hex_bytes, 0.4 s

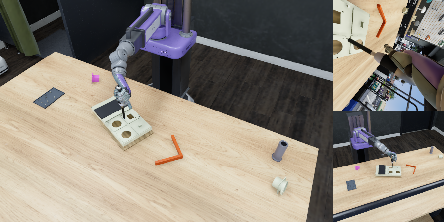R -220 809 840, -51 41 -76, 86 15 -49, 0, tips 66 95 79, 21 41 84, 5 32 77, -11 31 72, -27 34 65. Base. Camera 1021, 1 71 71, 100 -1 0

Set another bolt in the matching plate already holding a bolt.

8939068137EC7C77E4FFF800800800800800800800800800800800800800800800800800800
